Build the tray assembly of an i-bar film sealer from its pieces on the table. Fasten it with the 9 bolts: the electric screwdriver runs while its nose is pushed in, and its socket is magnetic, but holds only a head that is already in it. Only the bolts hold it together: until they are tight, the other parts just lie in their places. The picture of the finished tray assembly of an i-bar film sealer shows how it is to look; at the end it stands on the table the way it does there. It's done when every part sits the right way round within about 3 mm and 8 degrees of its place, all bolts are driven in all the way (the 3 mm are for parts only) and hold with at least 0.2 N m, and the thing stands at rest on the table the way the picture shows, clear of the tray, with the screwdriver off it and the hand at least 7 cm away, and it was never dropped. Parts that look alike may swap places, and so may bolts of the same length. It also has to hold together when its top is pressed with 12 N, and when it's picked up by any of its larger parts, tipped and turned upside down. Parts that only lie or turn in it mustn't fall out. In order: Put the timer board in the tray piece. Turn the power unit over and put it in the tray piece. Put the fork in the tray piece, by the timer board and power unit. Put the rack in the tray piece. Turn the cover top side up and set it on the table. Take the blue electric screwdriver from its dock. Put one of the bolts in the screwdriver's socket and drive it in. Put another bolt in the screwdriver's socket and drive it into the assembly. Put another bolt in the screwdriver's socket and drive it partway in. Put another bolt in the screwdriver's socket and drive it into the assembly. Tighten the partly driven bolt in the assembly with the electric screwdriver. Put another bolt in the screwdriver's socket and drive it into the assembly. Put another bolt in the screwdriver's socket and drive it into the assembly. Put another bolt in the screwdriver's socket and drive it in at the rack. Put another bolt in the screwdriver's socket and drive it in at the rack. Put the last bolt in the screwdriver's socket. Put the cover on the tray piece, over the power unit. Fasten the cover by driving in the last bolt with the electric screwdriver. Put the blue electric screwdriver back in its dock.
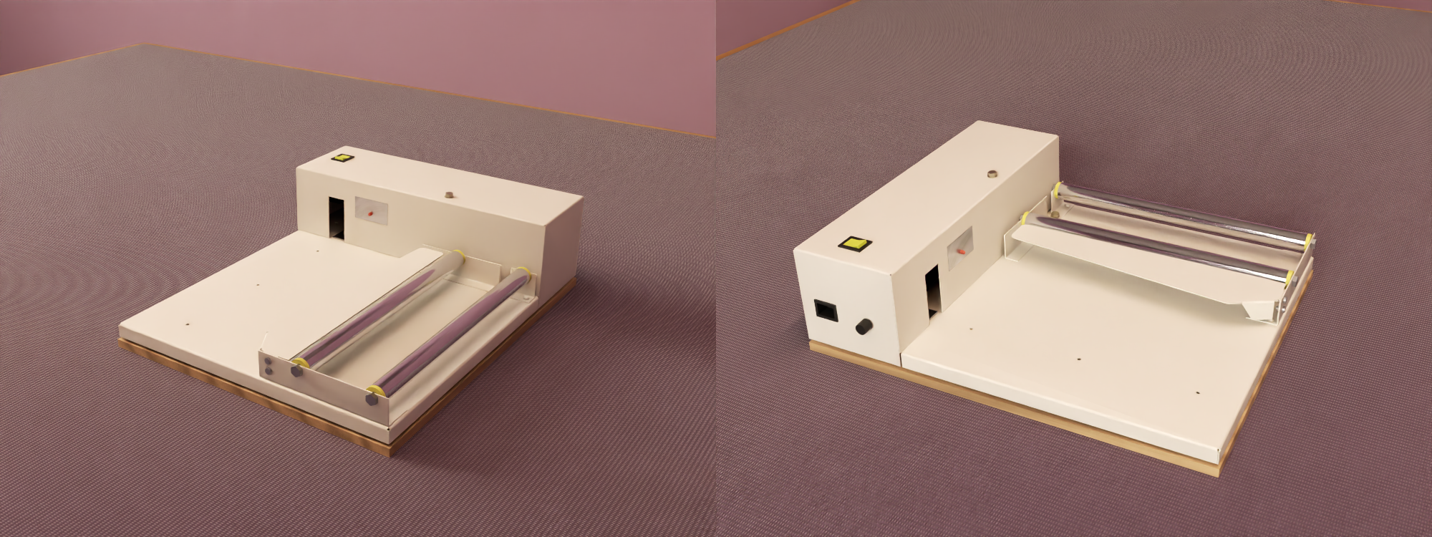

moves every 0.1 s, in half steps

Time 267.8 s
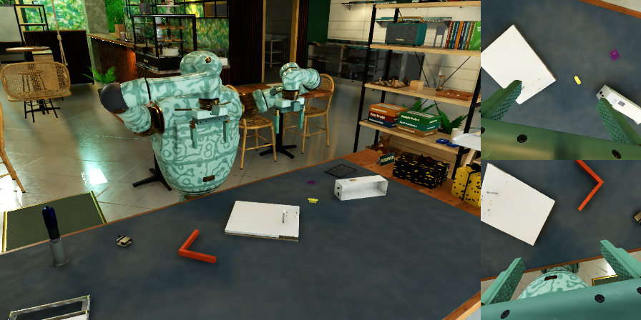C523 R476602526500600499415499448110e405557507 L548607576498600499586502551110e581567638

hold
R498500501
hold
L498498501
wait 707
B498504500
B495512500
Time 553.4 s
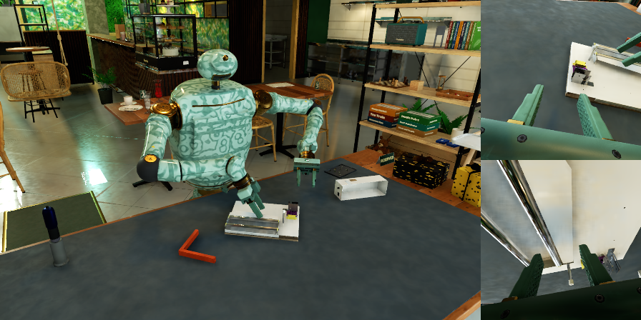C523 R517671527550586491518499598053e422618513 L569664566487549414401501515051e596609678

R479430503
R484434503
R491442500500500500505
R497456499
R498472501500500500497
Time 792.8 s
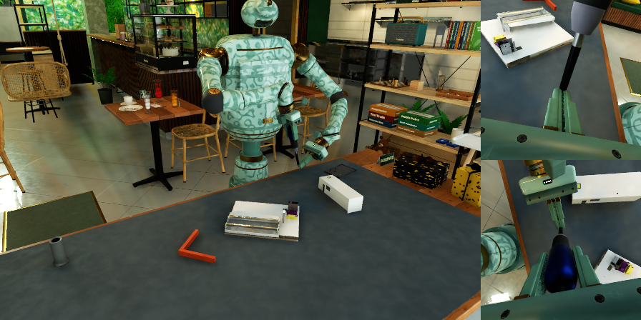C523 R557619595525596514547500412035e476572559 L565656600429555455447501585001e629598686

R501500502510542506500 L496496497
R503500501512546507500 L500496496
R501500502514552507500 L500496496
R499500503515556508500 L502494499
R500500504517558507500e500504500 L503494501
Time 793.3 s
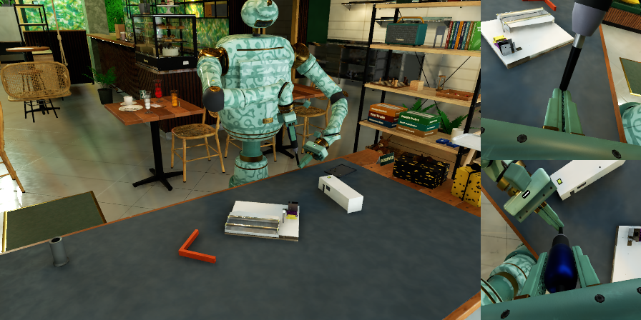C523 R558619595525596513502513401035e476569558 L566656599429555456448501585001e629598686

R501502502518560509500 L502496504
R499502503519562511500
R498500501517564512500 L496496502
R499500503516564510500 L496498500
R501500502516560510500
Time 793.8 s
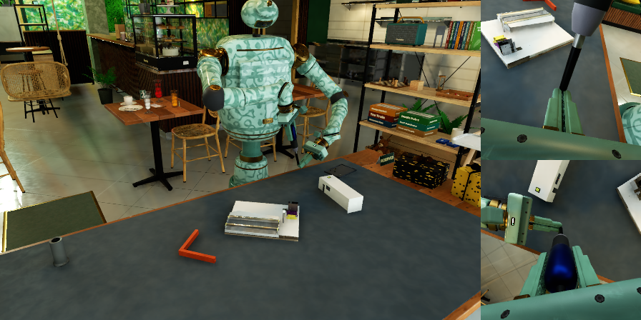C523 R558619594525596514451525416035e476568557 L566656599429555455448502585001e630599686

R501500502513556509500 L497498499
R501500502
R501500502499494498500 L500496500
R501500502496480495500
hold
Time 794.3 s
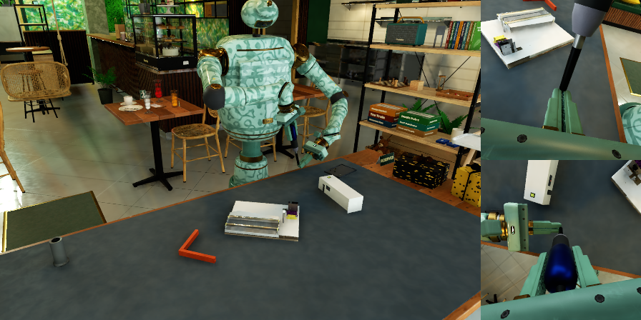C523 R558619594524596513437526427035e477567557 L566656599429555456448501585001e630599686

hold
hold
hold
hold
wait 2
L498500501
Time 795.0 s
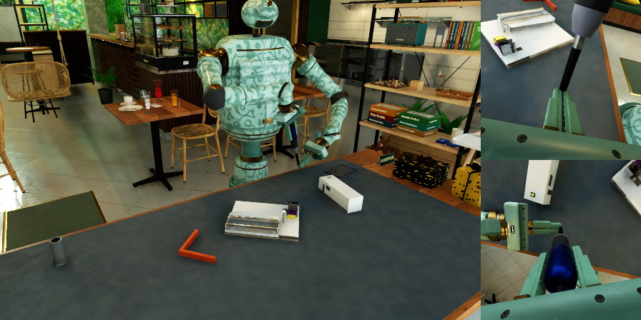C523 R558619594524596513438526426035e477567557 L566656599429555456448502585001e630599686

L501504502
hold
hold
L499502503
hold
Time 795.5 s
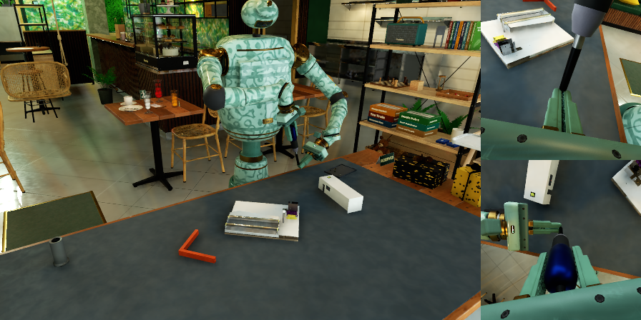C523 R558619594524596514438526426035e477568557 L566657599429554455448501585002e629599686

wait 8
L501502502
hold
hold
hold
L500502500
R498498501
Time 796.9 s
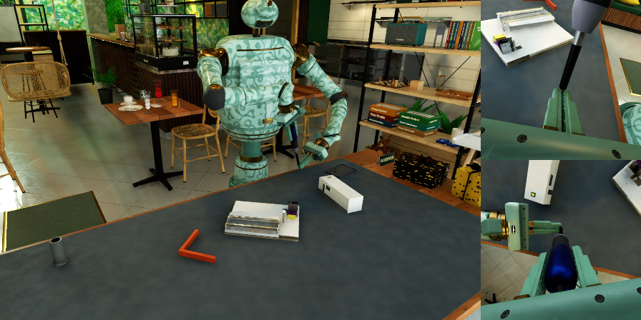C523 R558619594524596514438526426035e477568557 L566657600429555455448501585002e629599686

hold
hold
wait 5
L500496500
L499492498
L497492499
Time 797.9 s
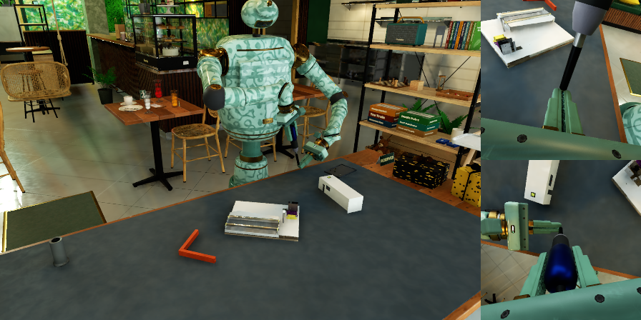C523 R558619594524596514438526426035e477568557 L566657599429554455448501585002e629599686

L498494501
L499494503
L499496503
R498500501497494499500 L496496502
R498502501494480496500 L494498501
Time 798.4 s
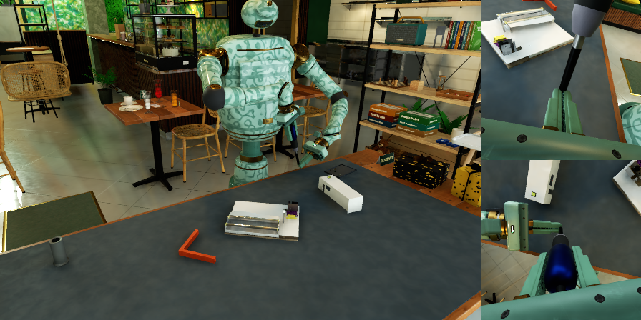C523 R558619594525596514439526425035e477568557 L566656600429555455447501585002e630599686

R500502500491468495500 L496498500
R502500499490464494500 L498498496
R502500499490462494500e498512505
R500500500489458492500 L502496499
R499500503489454492500 L503496501
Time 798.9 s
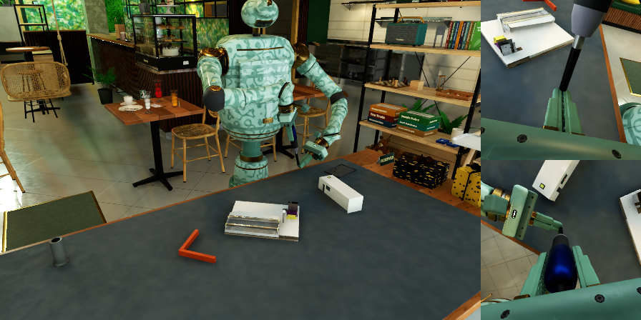C523 R558619594524596514469521407035e476569558 L566656599429555456448502585001e629598686

R499502503487450491500 L501496502
R498500501487446491500 L499496503
R498500501485442492500 L497496504
R498500501484438490500
R500500500482438491500 L496498502
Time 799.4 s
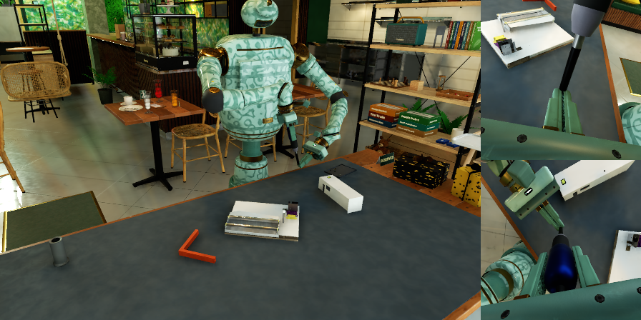C523 R558619595525596514515510402035e476571558 L566656600429555455447502585001e629598686

R500500500482438491500 L497498499
R502500499484438490500 L498498496
R502500499484438490500 L501498497
R501498502486442489500 L502496499
R501500502490462494500
